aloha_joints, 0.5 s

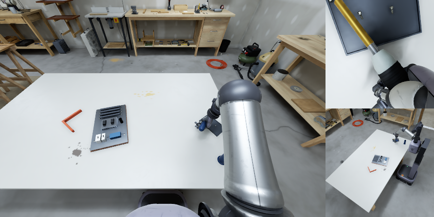R joints 117 4 -21 83 -136 55 -103, 515 -215 816, 28 74 -61, -49 -43 -75, 0, tips 14 55 98, 18 60 105, 4 32 101, -11 49 102. Torso joints 740. Base. Head 0 50. Camera 129 -2 1409, 65 0 -76, 0 -100 0
[2.034, 0.066, -0.372, 1.442, -2.365, 0.958, -1.805, 0.00, 0.014, 0.055, 0.098, 0.018, 0.060, 0.105, 0.004, 0.032, 0.101, -0.011, 0.049, 0.102, 0.740, 0.000, 0.000, 0.000, -0.001, 0.866]

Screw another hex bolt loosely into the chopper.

[2.000, 0.065, -0.360, 1.434, -2.361, 0.908, -1.844, 0.00, 0.017, 0.067, 0.091, 0.017, 0.054, 0.104, 0.005, 0.028, 0.099, -0.011, 0.049, 0.102, 0.740, 0.000, 0.000, 0.000, 0.000, 0.866]
